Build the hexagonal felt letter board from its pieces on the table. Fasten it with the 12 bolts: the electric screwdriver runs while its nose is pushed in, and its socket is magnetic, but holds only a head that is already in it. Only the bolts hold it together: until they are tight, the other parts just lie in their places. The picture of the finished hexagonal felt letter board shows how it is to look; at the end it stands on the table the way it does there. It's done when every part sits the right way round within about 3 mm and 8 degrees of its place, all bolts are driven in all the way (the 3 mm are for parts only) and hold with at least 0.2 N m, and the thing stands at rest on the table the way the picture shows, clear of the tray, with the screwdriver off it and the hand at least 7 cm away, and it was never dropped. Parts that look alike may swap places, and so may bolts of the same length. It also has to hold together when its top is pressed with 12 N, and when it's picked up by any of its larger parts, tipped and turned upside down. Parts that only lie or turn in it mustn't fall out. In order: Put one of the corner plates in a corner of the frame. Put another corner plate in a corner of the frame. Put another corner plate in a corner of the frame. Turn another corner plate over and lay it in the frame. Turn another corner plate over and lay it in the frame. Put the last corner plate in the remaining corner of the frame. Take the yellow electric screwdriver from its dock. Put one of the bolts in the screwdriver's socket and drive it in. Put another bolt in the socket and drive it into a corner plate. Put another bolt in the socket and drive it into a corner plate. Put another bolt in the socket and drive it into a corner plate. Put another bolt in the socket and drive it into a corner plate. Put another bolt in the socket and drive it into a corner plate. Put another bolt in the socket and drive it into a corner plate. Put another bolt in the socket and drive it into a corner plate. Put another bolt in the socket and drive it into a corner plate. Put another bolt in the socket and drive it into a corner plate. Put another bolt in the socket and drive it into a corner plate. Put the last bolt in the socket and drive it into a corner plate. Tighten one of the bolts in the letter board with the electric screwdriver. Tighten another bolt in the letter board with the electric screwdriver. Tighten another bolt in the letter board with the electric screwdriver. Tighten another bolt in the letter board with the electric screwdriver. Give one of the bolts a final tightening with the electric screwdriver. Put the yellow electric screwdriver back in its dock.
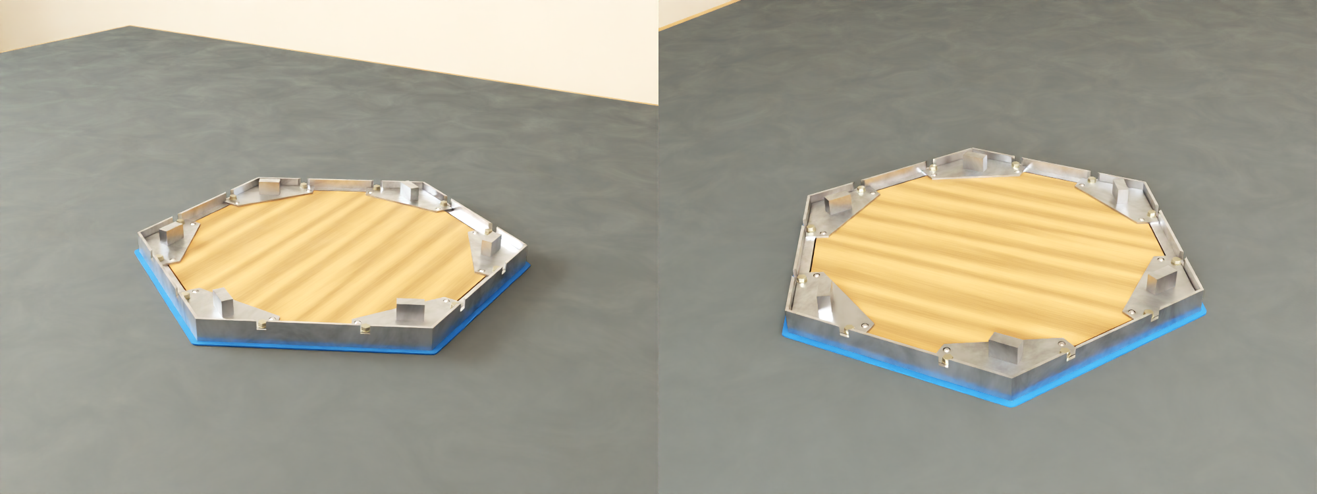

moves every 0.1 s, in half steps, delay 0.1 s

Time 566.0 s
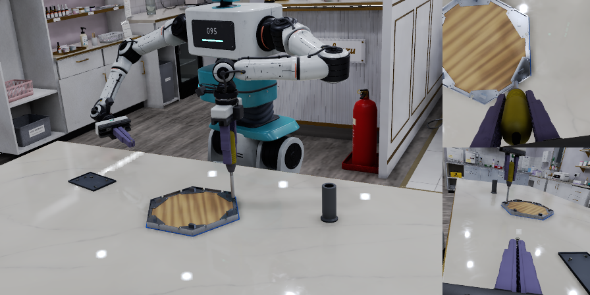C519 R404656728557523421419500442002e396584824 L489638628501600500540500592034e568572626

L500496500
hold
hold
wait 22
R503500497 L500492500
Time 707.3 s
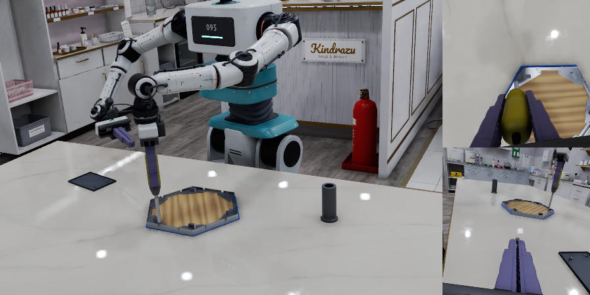C519 R404656728557524421419500441001e396583822 L438638593502600501485499599034e505572634

R507502493 L500482503499506501500
R512502487 L499470513500512500500
R513502482 L494460530501516499500
R517502478 L487462556500524500500e514492491
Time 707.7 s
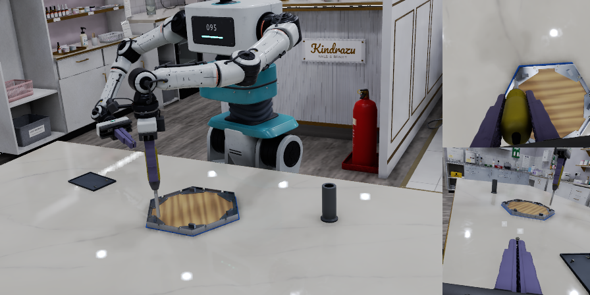C519 R406656726557524421419500441001e396584821 L438633595501600500491500600034e506572633

R521504471 L484470580500532500500
R525504466 L484480591501536499500
R527504465 L481488594501538499500
R527504465 L480488596501538499500
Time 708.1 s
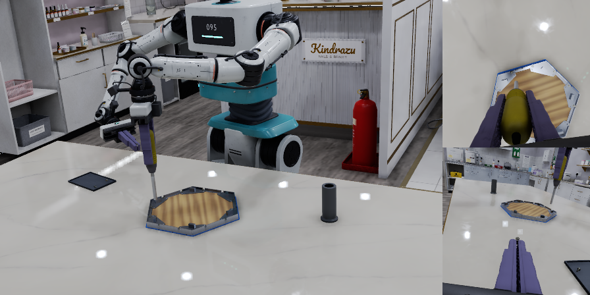C519 R411657719557524421419500441001e396586819 L433628613501600499516500599034e509572632

R525504464 L480486599503540500500e489502506
R525504464 L480486599501542501500
R524506468 L480484596500542500500
R522504474 L480484596501544499500
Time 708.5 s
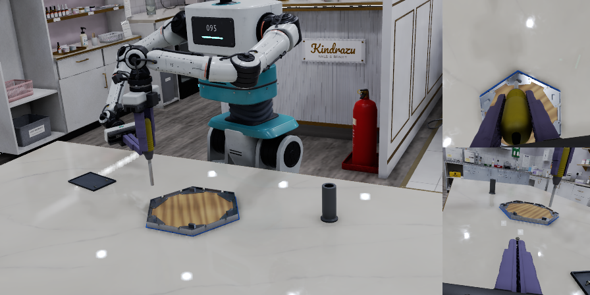C519 R416658711557524421419500441001e396589817 L428625635501600499545501589034e507573633

R515504478 L480482596501544499500
R512504481 L482482597500542500500
R509502487 L484484597501542501500e466492523
R505502494 L486484595503542500500
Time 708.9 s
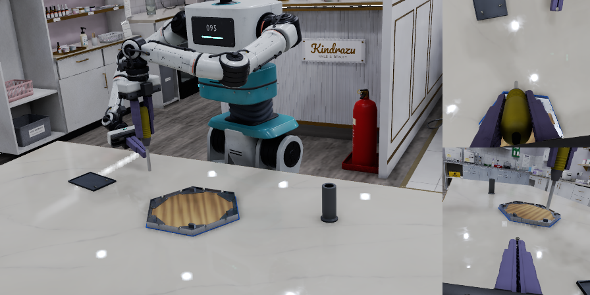C519 R419659706557524421419500441001e396592814 L424622657501600498572500570034e499573638

L484484594501542499500e462476527
L481486594500542500500e459468530
R500500500 L480484593500540500500
L481486594501536501500
